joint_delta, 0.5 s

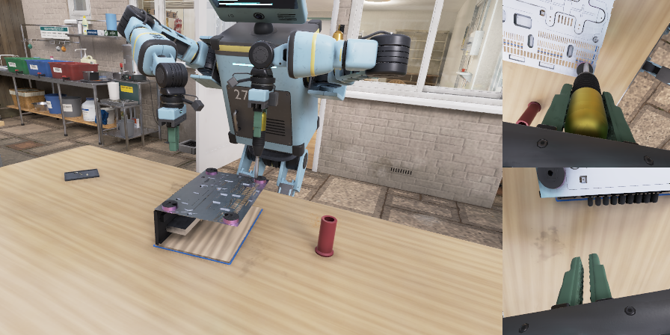R joints 135 21 -124 101 -71 62 -41, 473 -97 192, 0 0 -100, 94 34 0, 9. L joints 124 41 -96 124 -81 87 3, 386 145 261, 1 0 -100, -98 -19 -1, 36. Torso joints 448. Base. Camera 1206 522 480, -84 -41 -35, -45 89 5

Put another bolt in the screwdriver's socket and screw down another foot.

R501501500501499500501501 L518500519494529519497464
